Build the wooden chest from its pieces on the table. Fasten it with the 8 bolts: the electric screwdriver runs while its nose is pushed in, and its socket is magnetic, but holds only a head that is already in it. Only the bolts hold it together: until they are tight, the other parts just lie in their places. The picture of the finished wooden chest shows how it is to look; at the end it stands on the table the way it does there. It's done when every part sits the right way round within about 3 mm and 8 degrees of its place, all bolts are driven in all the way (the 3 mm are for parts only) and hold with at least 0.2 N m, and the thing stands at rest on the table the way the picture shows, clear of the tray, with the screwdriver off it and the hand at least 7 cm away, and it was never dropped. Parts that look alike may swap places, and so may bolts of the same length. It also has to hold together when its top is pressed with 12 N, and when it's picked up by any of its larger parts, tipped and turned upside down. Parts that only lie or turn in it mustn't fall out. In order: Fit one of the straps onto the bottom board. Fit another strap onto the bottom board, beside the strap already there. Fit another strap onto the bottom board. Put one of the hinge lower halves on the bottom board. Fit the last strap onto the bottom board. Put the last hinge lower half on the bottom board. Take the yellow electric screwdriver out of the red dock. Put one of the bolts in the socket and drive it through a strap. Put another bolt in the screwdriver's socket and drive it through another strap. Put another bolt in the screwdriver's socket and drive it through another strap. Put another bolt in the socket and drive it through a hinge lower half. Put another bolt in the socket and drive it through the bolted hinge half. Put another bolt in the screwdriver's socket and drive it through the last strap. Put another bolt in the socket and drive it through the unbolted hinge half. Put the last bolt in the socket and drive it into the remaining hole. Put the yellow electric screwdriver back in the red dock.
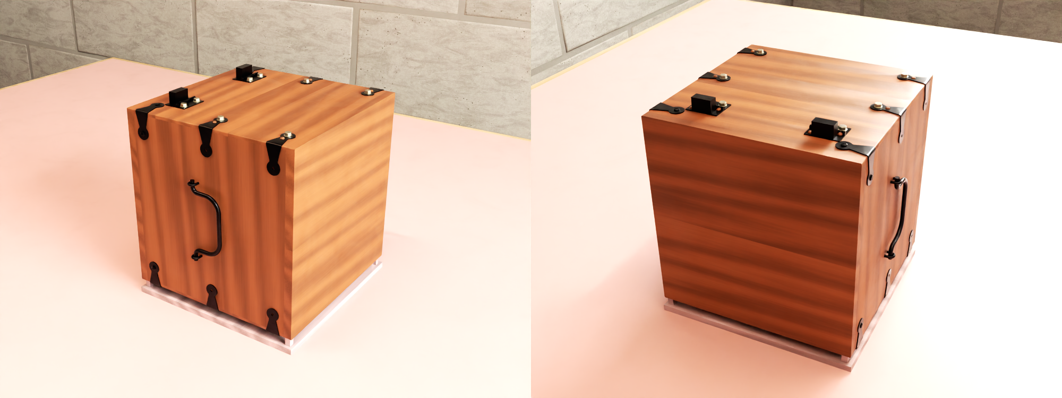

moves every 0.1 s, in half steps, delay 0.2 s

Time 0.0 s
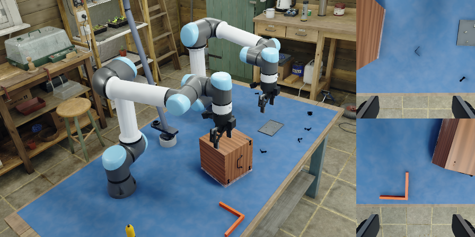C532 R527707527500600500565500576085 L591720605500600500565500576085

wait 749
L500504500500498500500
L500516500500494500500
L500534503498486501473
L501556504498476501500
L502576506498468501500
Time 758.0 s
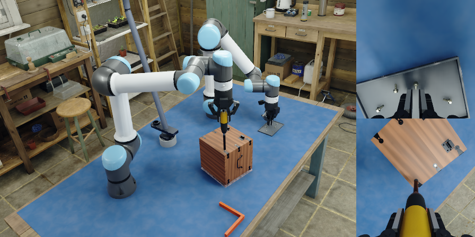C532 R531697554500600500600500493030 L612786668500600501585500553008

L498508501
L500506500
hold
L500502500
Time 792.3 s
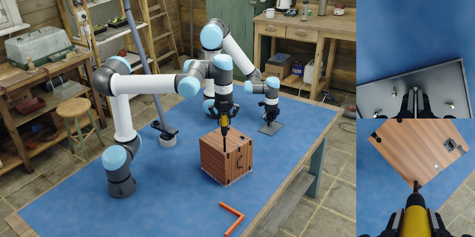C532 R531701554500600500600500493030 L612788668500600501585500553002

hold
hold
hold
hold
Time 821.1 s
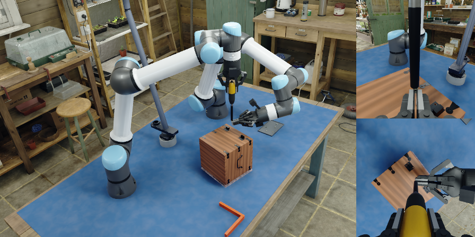C532 R545681590499600500600501497030 L548726590403524501501500600002

R500502500500492500500 L500498500
R500502500500490500500
R500502500500488500500
R500502500500488500500
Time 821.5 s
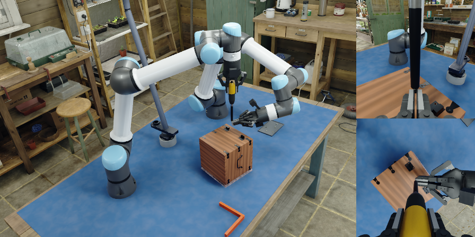C532 R545682590499600500600501501030 L548726590403525501501500600002

R500500500500488500500
R500500500500488500500
R500502500500486500500
R500502500500488500500
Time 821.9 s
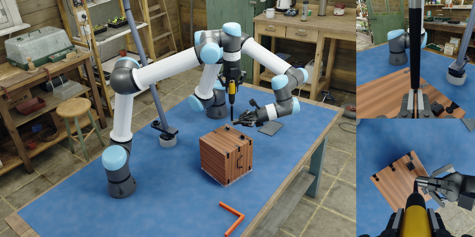C532 R545681590499600500600501510030 L548726590403525501501500600002

hold
R500502500500498500500
hold
hold
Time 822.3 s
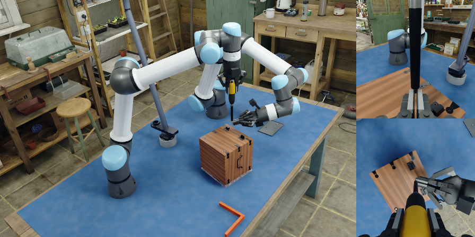C532 R545682590499600500598501518030 L548726590403525501501500600002

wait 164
R498500501500508500500
R498500501500514500500
R498500501500512500500
R498502501500510500500
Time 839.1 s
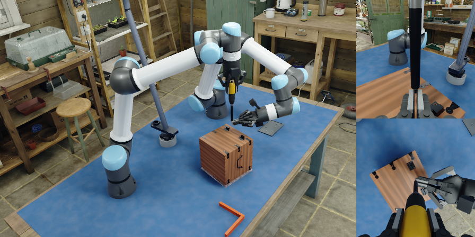C532 R545681590499600500599501514030 L548726590403525501501500600002

R500500500500512500500
R500498500500512500500
R500500500500512500500
R500500500500512500500
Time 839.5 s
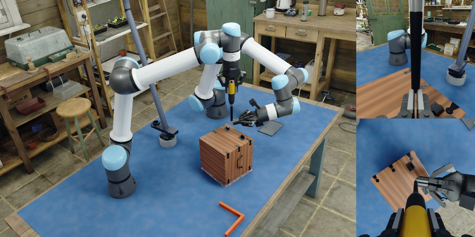C532 R545682590499600500600501505030 L548726590403524501501500600002

R500500500500514500500
R500502500501514502500
R499500498500512500500
R499500498500510500500
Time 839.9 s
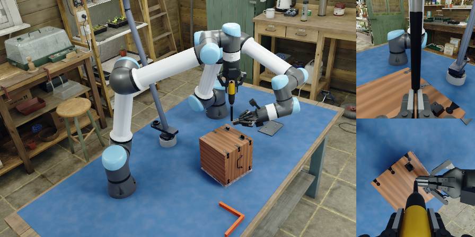C532 R545682590499600500600501496030 L548726590403524501501500600002

R500500500
hold
hold
hold
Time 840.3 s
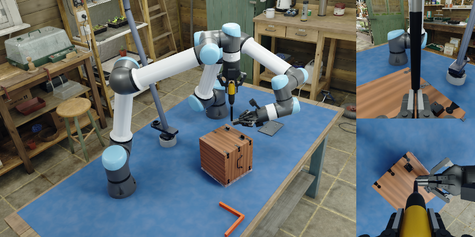C532 R544682590499600500599501490030 L548726590403525501501500600002

hold
hold
hold
hold
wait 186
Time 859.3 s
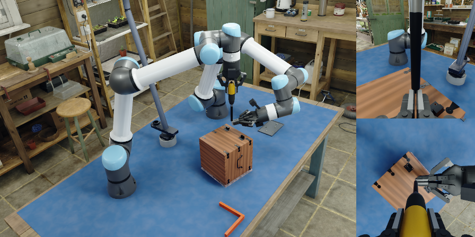C532 R545682590499600500599501490030 L548726590403525501501500600002

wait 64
L500500500500500500514
L500500500500500500503
R500500500500502500500
R500498500
hold
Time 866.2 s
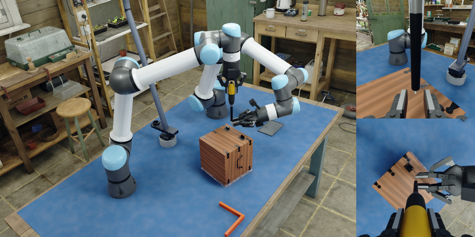C532 R544682590499600500599501490030 L548726590403525501501500600016

hold
L503500500
L508502501
R500496500 L516506505496502498500
R500494500 L529510511489504496500
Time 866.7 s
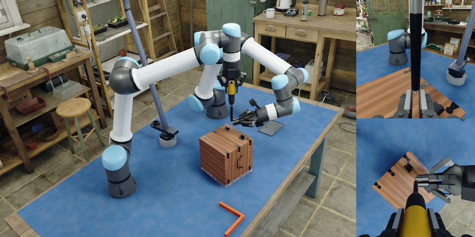C532 R544682590499600500599501489030 L548726590403525501501500600008

R491496502 L540516522480506490500
R478504504 L546526538467512483500
R460514508 L552536551453518475500
R440526511 L555542559445524471500
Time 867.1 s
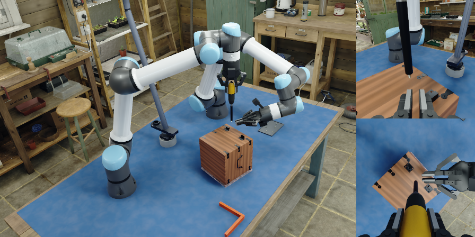C532 R544682590499600500599501489030 L554728593404528502504508600008

R431536512 L554542564441528469500
R433544514 L557544567442532467500
R447544510 L558544569443536465500
R465538507 L556544570446540466500
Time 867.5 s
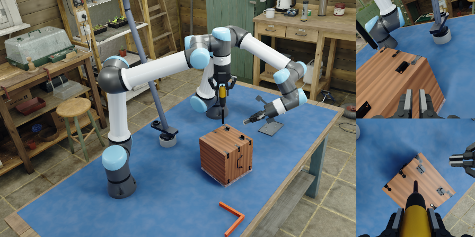C532 R532687592500600500599500489030 L565737605411546502524543587008

R482528503 L555544569449542466500
R494518502 L555546569452546464500
R500508500 L557544567455550464500
L557544567458552464500
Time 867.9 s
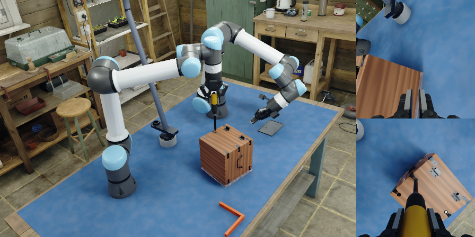C532 R524696594499600500599501489030 L578747620425566501557563553008

L557542567462554466500
L557540567464556467500
L557540567469558466500
L558544569470560465500
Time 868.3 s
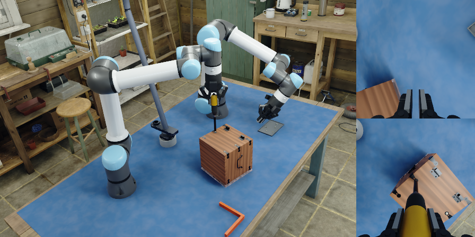C532 R524698594499600500599501489030 L590756635443582502582557505008

L558544569473562465500
L557542567479562466500
L558542569483564465500
L558542569488564464500
